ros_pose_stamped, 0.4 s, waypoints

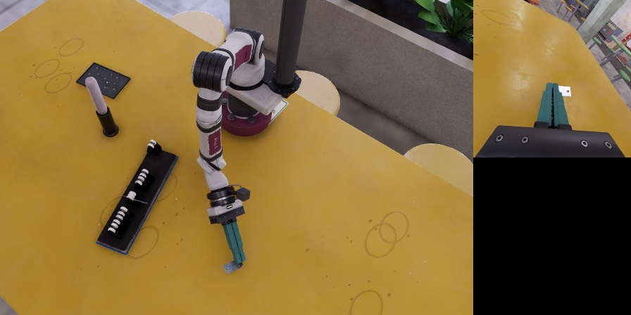R 386 282 815, 47 72 -51, 87 -30 38, 1. Camera 673 495 1875, -41 -32 -85, -62 79 0
pose: {position: {x: 0.3863, y: 0.2818, z: 0.8150}, orientation: {x: -0.649, y: -0.577, z: -0.478, w: 0.131}}
gripper: {position: 0.0011}

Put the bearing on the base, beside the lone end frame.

pose: {position: {x: 0.3813, y: 0.3069, z: 0.8206}, orientation: {x: -0.467, y: -0.728, z: -0.493, w: 0.093}}
gripper: {position: 0.0000}
